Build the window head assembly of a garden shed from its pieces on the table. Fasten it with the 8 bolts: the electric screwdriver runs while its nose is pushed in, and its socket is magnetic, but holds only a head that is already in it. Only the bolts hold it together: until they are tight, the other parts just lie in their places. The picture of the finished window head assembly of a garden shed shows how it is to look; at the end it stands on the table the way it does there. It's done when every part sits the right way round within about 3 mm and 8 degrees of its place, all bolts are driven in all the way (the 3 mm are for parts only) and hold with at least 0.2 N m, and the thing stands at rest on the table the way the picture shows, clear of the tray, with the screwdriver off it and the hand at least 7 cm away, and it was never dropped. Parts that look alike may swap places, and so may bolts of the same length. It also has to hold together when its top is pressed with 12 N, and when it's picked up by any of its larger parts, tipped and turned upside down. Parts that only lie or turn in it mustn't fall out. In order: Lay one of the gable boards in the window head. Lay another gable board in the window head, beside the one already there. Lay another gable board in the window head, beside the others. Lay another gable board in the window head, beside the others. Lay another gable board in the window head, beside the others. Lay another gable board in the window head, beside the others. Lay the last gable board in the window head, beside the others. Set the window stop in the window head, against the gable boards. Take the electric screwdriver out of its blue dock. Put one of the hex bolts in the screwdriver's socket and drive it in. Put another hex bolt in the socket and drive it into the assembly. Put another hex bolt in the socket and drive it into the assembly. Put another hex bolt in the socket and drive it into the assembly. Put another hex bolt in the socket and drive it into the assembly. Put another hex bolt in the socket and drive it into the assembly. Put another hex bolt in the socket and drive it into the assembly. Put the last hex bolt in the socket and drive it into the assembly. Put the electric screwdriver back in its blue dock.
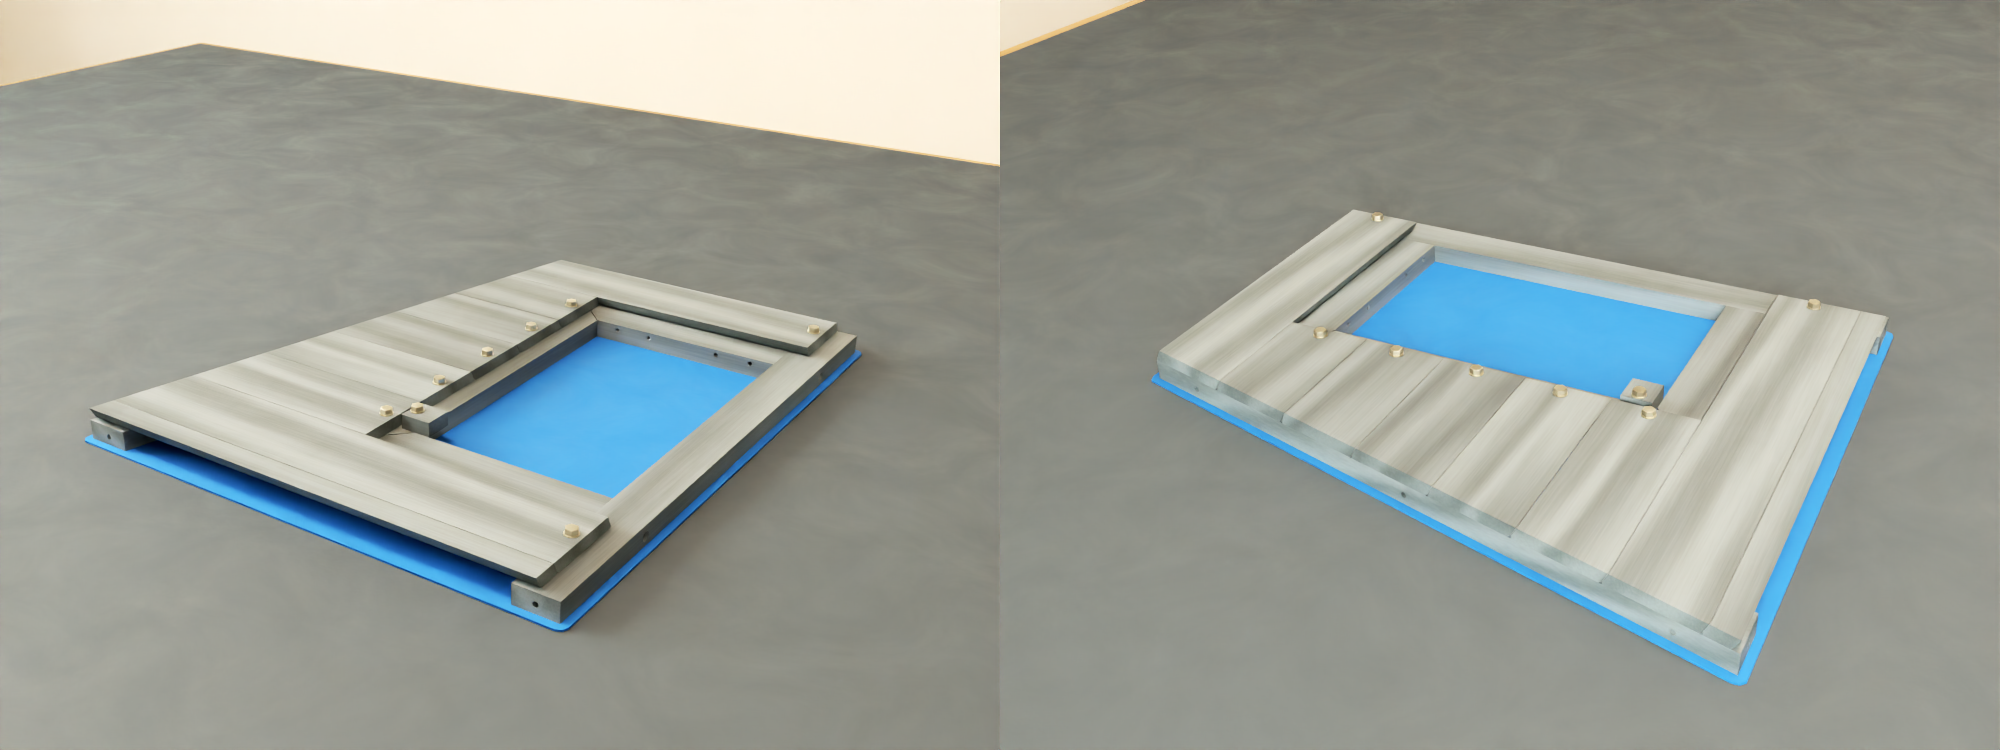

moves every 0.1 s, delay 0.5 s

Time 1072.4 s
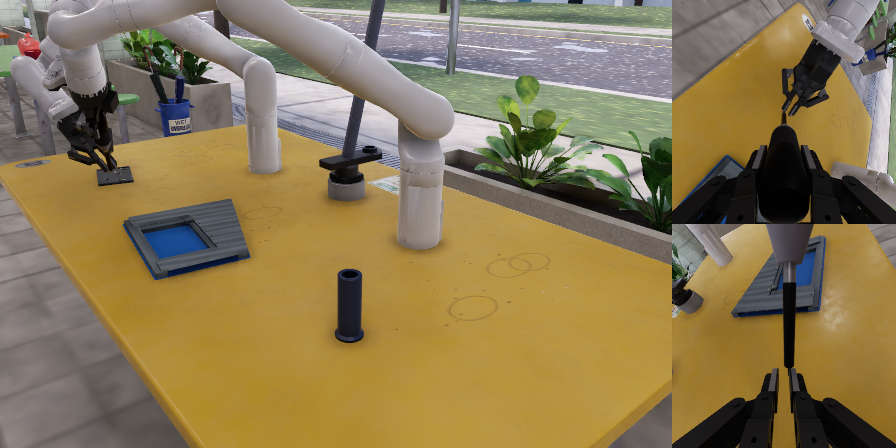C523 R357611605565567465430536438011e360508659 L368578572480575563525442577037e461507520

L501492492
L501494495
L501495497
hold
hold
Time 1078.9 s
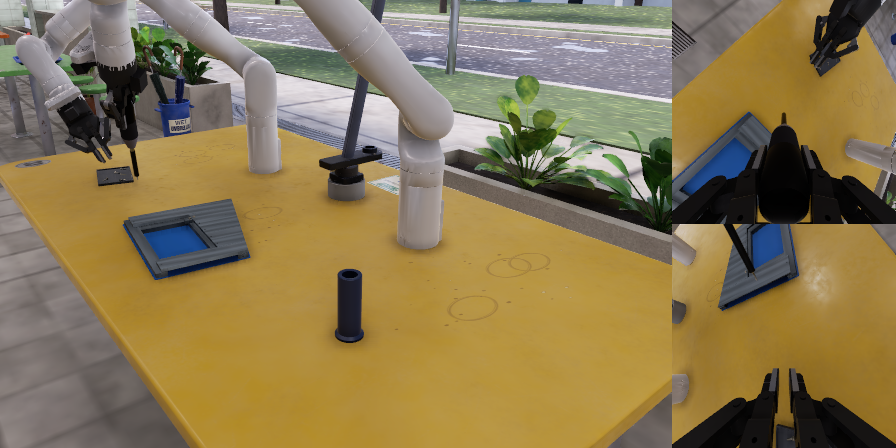C523 R351609620549583473413544477011e371494658 L393571562487591539521464591037e480485527

R499510526515525512500e529483482 L529511496488500496500
R499510525513525513500 L518515497492500497500
R500509524511524513500 L509514499
R500510521509521511500 L502510500499500499500
R500515515506516509500
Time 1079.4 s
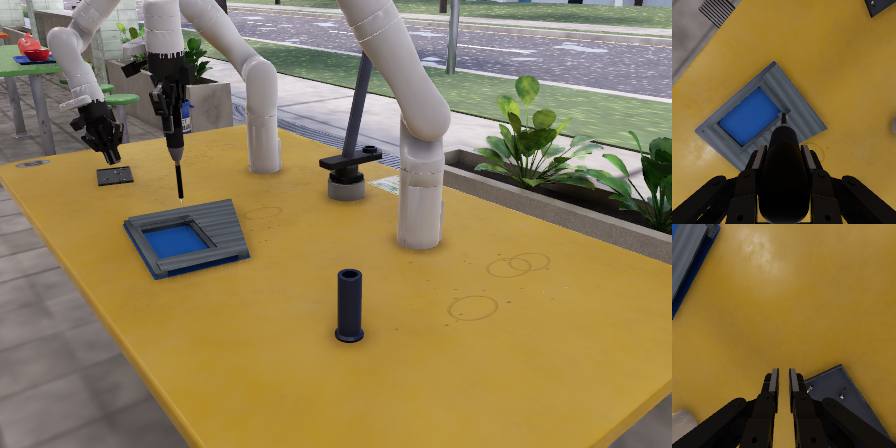C523 R351615634525596486409528532011e385482653 L418573558496600507518494598037e495473541

R500518509504510506500
R501516504
R501511501501501501500
R500506500
R499501499
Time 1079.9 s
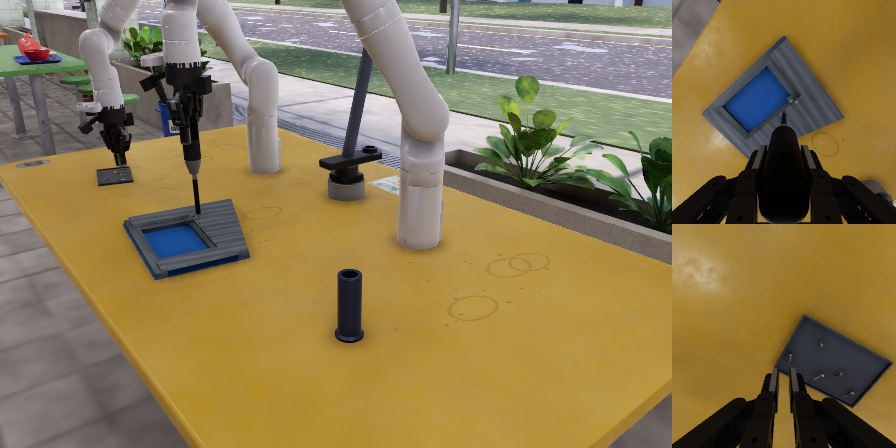C523 R350621646502600498428503569011e394478646 L423580558500600500518500598037e495473544

hold
hold
hold
hold
hold
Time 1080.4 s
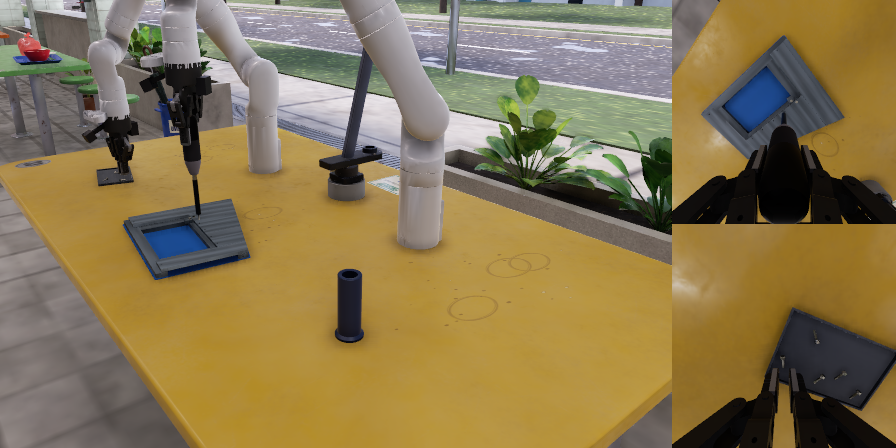C523 R351626647499600500430500572011e392480644 L422580558500600500518500598037e495473544

hold
hold
hold
hold
hold
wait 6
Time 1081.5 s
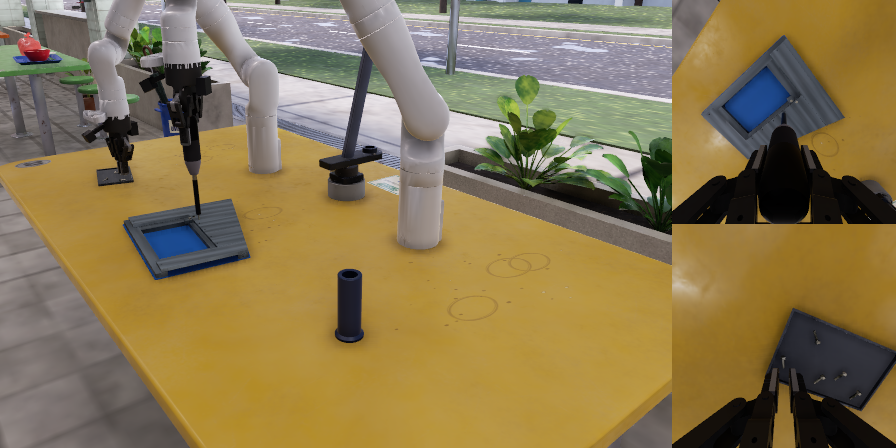C523 R351626647499600500430500572011e392480644 L422580558500600500518500598037e495473544

hold
hold
hold
hold
hold
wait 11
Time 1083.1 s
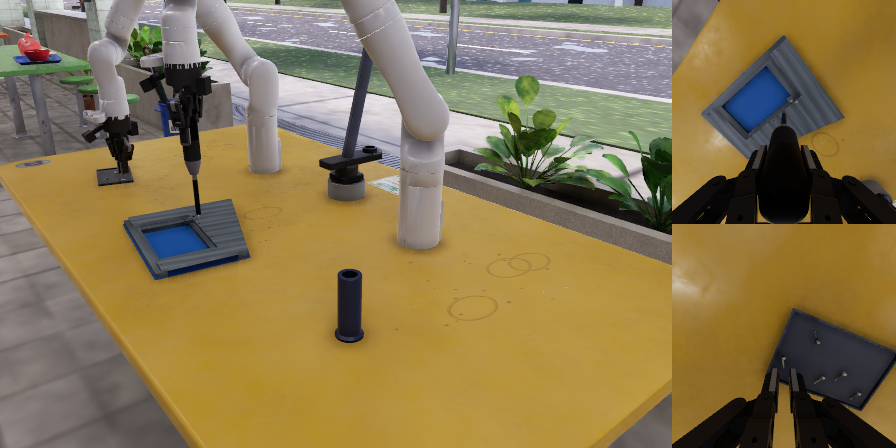C523 R351626647499600500430500572011e392480644 L422580558500600500518500598037e495473544

hold
hold
hold
hold
hold
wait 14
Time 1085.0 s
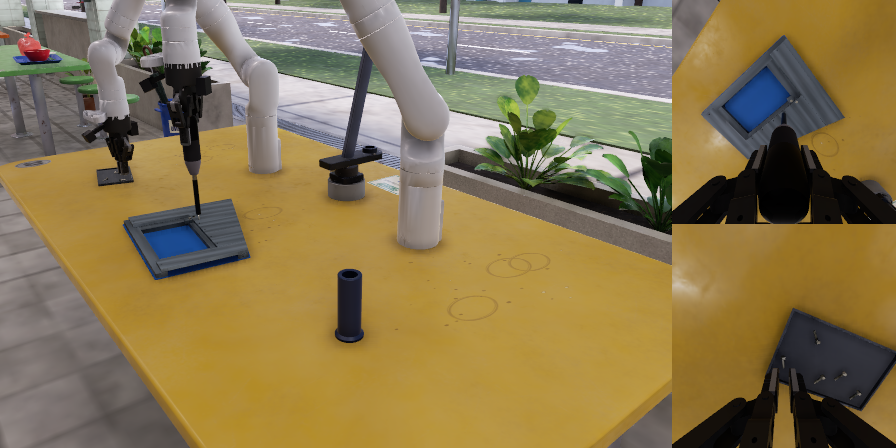C523 R351626647499600500430500572011e392480644 L422580558500600500518500598037e495473544

hold
hold
hold
hold
hold
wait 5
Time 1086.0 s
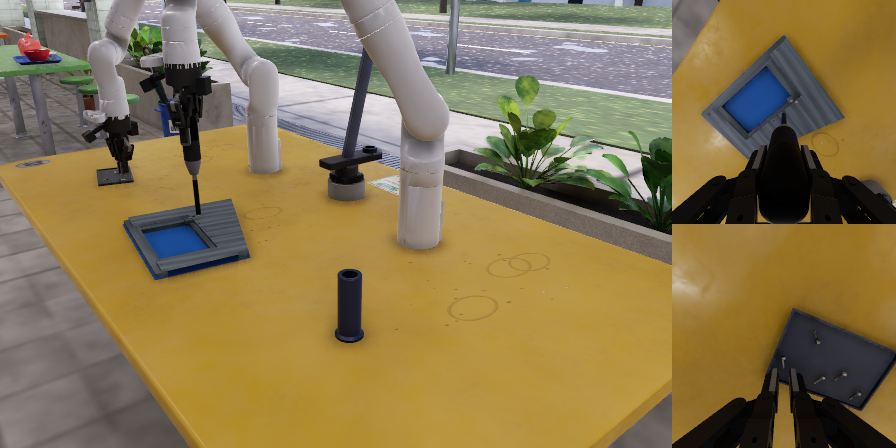C523 R351626647499600500430500572011e392480644 L422580558500600500518500598037e495473544

hold
hold
hold
hold
hold
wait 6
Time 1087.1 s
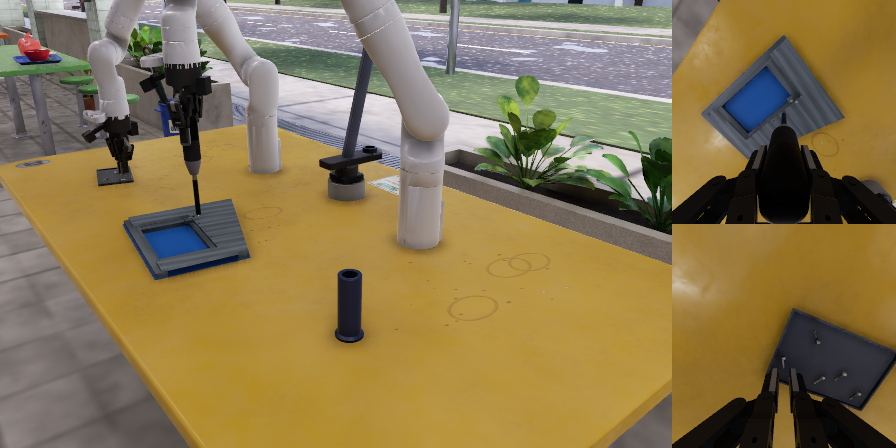C523 R351626647499600500430500572011e392480644 L422580558500600500518500598037e495473544

hold
hold
hold
hold
hold
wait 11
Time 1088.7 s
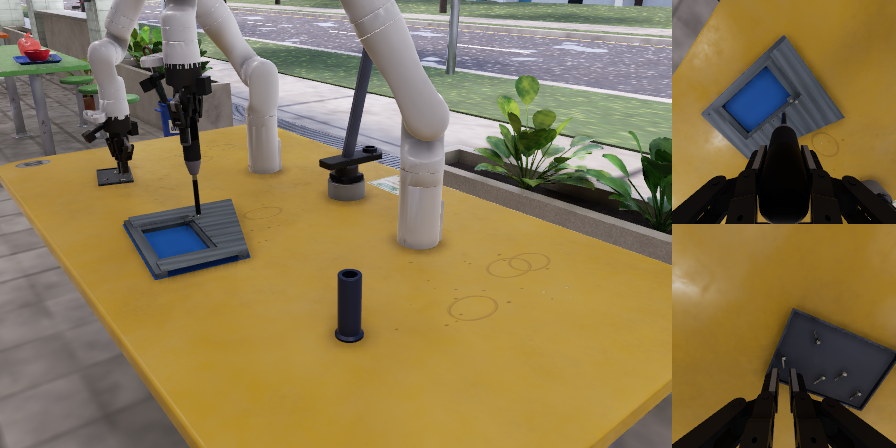C523 R351626647499600500430500572011e392480644 L422580558500600500518500598037e495473544

hold
hold
hold
hold
hold
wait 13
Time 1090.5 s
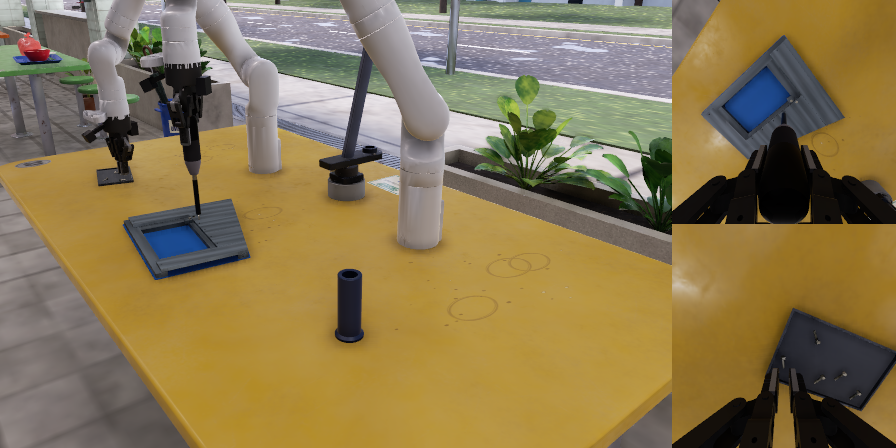C523 R351626647499600500430500572011e392480644 L422580558500600500518500598037e495473544

hold
hold
hold
hold
hold
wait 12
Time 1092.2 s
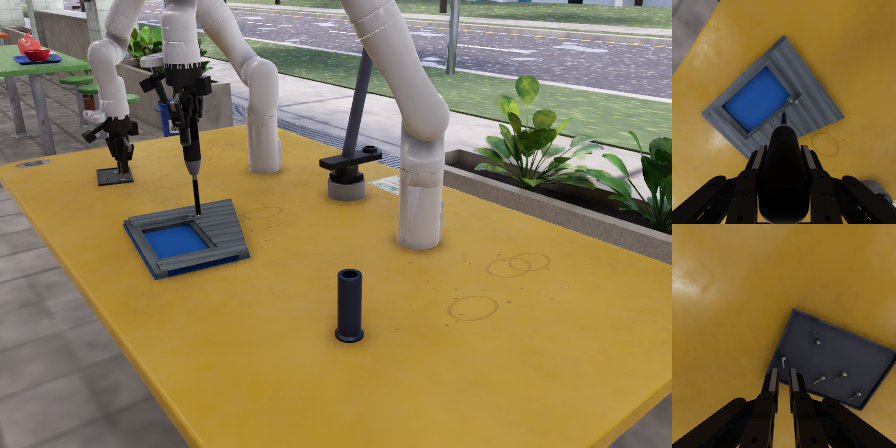C523 R351626647499600500430500572011e392480644 L422580558500600500518500598037e495473544

hold
hold
hold
hold
hold
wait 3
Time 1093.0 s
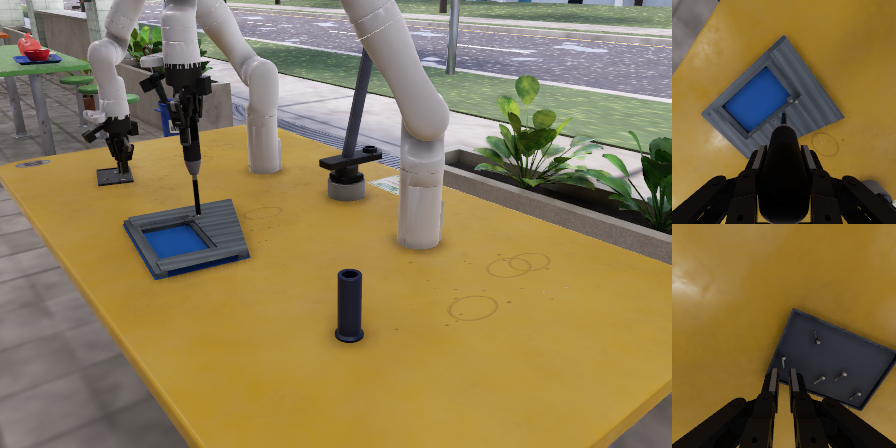C523 R351626647499600500430500572011e392480644 L422580558500600500518500598037e495473544

hold
hold
hold
hold
hold
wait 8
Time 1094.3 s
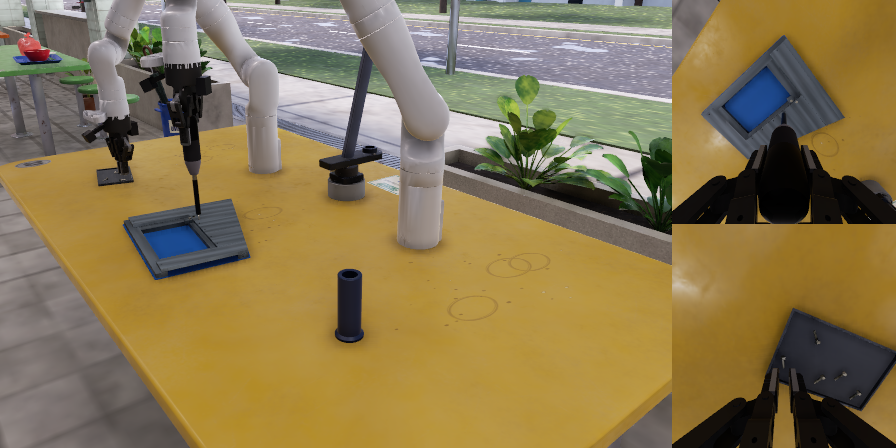C523 R351626647499600500430500572011e392480644 L422580558500600500518500598037e495473544

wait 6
R500501500
R500505500500497500500
R500509501500494500500 L500500501
R500508501
R499505501500498500500 L500501501
R499503501 L500501501
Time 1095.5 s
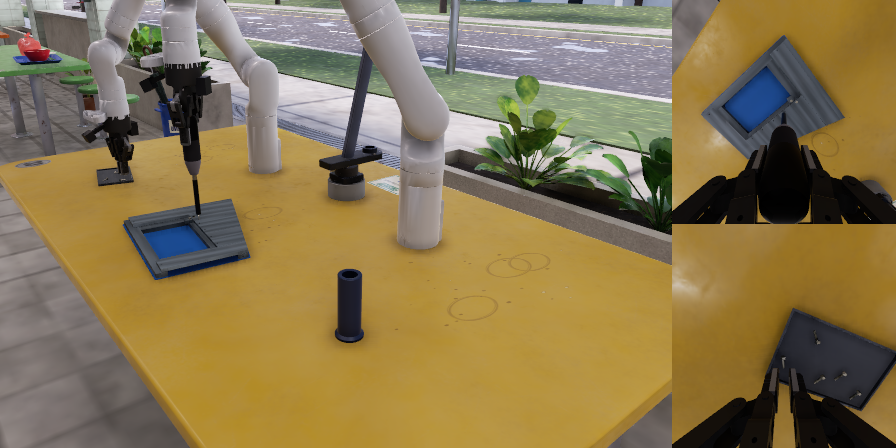C523 R350626647499600500430499572011e392480644 L422580558500600500518500598037e495473544

R500503500 L500501501
R500503500 L499501501
R500503500 L499501501
R500503500 L500501500
R500503500 L500500500
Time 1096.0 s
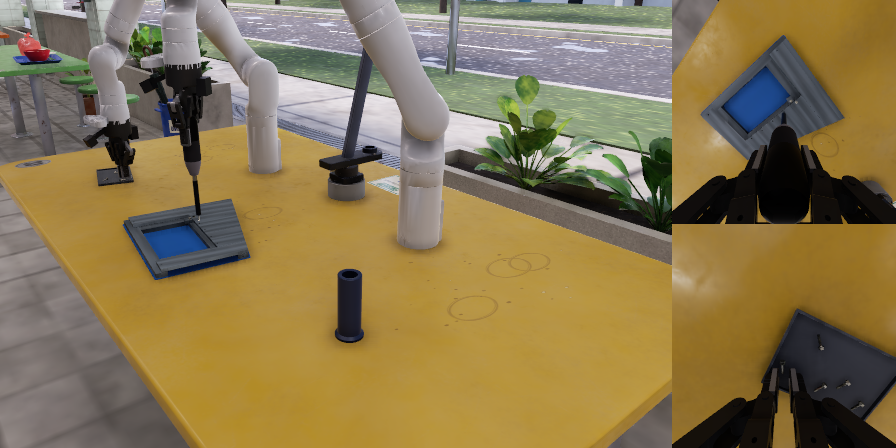C523 R350630647499600500426500567011e389482644 L422581558500600500518500598037e494473544

R500504500 L500500500
R500505500 L500500500
hold
R500504500501500500497 L500500500
L500500500
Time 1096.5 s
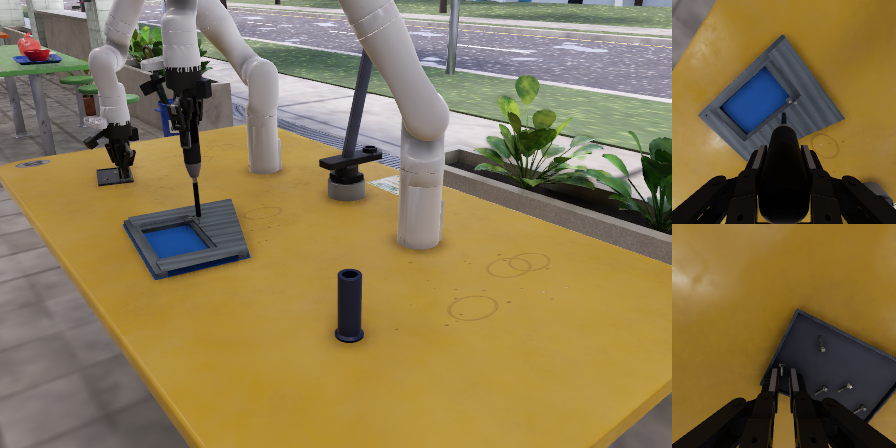C523 R350631647499600500426500567011e389482645 L422582558500600500518500598037e494473544

hold
L500500500
R499504501500501500493 L500500500
hold
L500500500
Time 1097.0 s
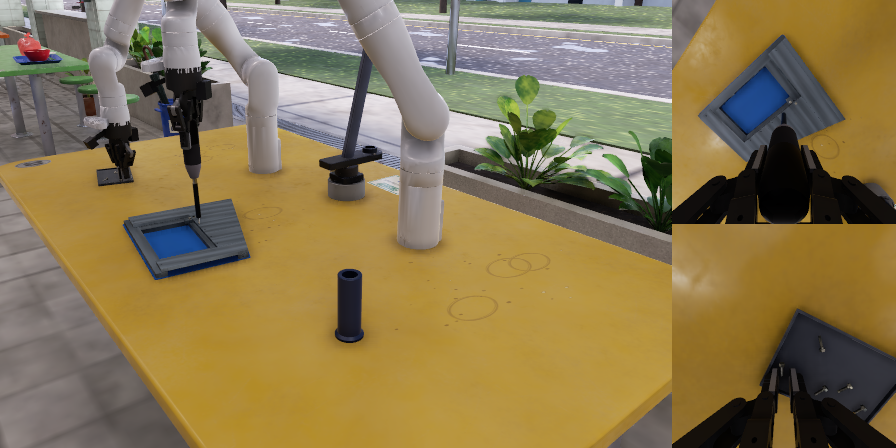C523 R351631647500600500426500567007e388482645 L422583558500600500518500598037e494474544

R501505500501500500500
R500500500500500500500 L500499500
hold
hold
hold
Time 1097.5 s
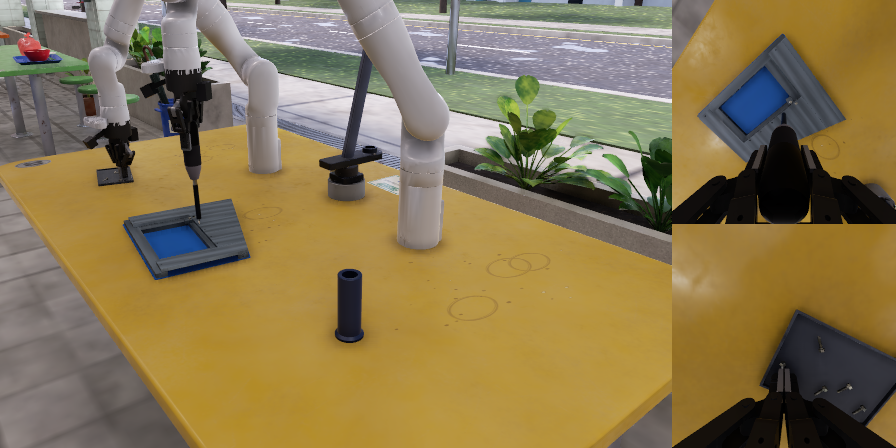C523 R350631647499600499426500567000e388482645 L422583558500600500518500598037e493474544

hold
hold
hold
hold
hold
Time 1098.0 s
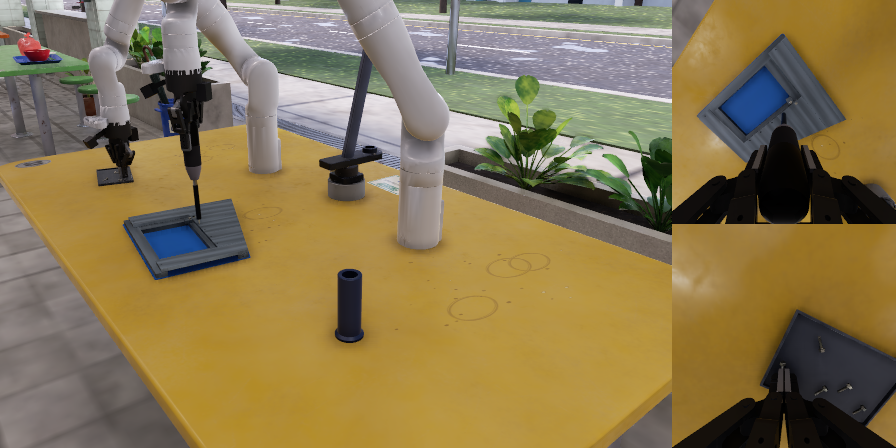C523 R350631647499600499426500567000e389482645 L422583558500600500518500598037e493474544

R500501500
R501504500 L500500500
R501506501 L500501499
L500502499
hold
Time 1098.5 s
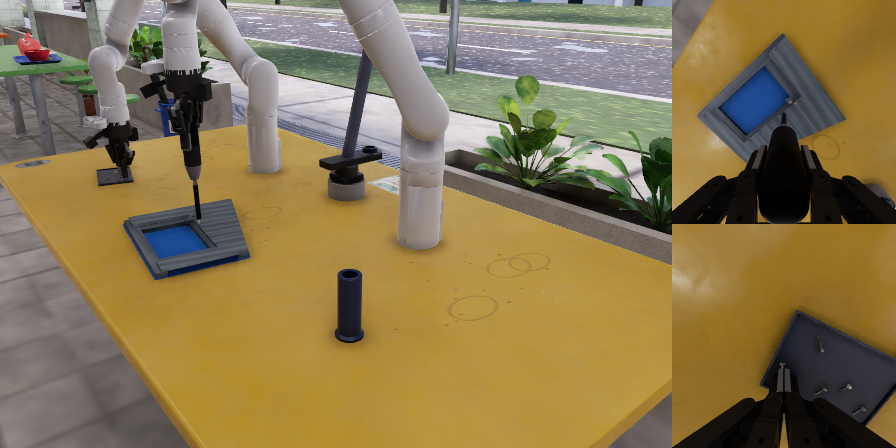C523 R350631647499600499426500567000e389482645 L422583558500600500518500598037e493474544

R502505500501500499500 L499501500
hold
hold
L500499500
hold
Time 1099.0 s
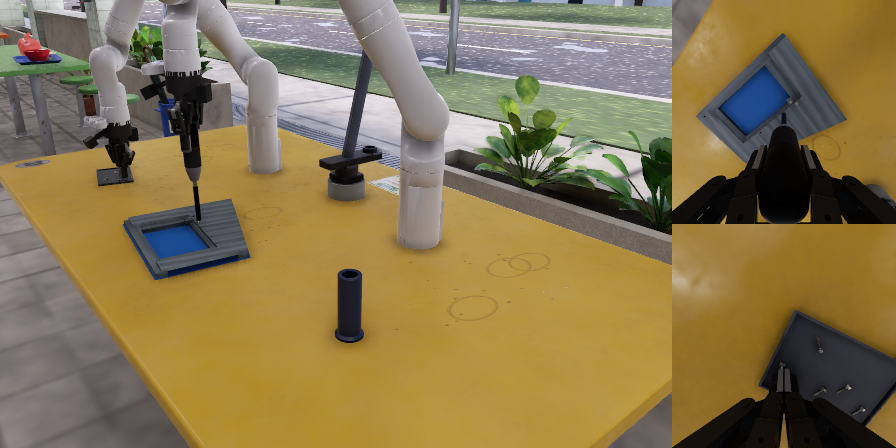C523 R350631647499600499426500567000e388482646 L422584558500600500518500598037e493474544

hold
hold
hold
hold
hold
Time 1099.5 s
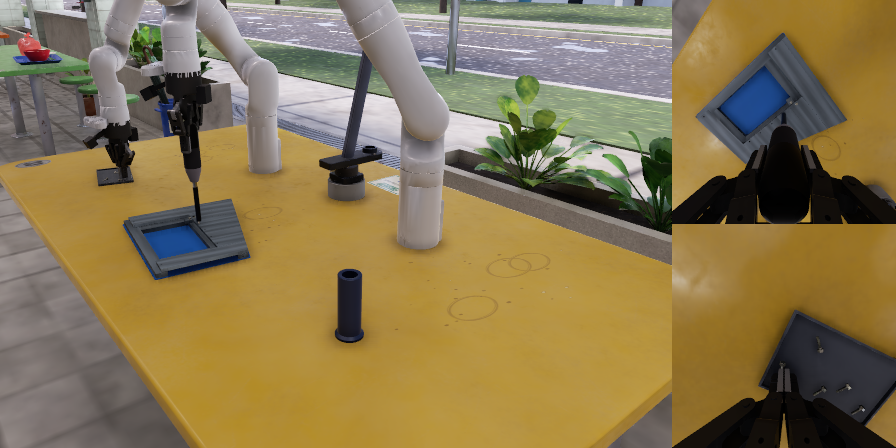C523 R350631647499600500426499567000e388482645 L422584558500600500518500598037e493474544

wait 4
L500500500
L500502500
L500504500
L500505500
L500505500
L500505500
L500505500
hold
hold
hold
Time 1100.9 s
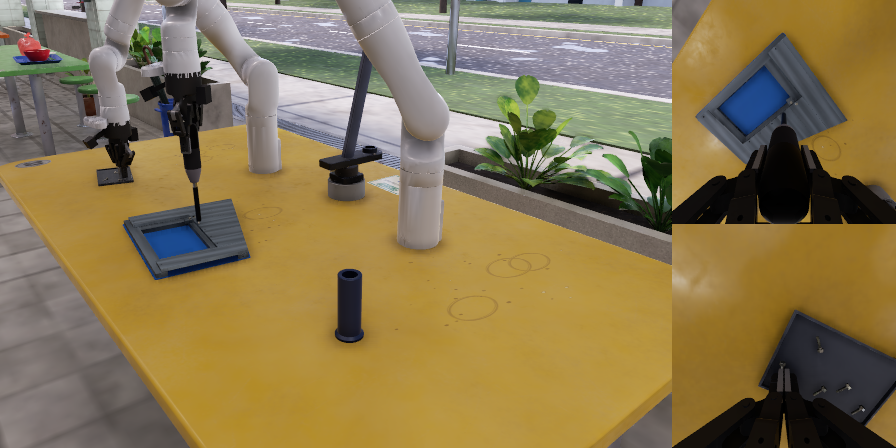C523 R350631647499600500426499567000e388482645 L422585558500600500518500598037e492474544

hold
L501505500
hold
L500505500
L500505500
